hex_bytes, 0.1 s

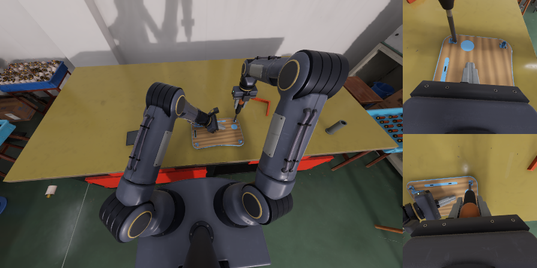R 211 559 513, 0 100 -1, 100 0 9, 34. L 134 692 457, 77 64 7, 9 0 -100, 0. Base. Camera 718, 0 86 51, 100 0 0

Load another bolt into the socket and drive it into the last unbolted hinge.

806802800800800800C7F800800800800800800FFF800800800
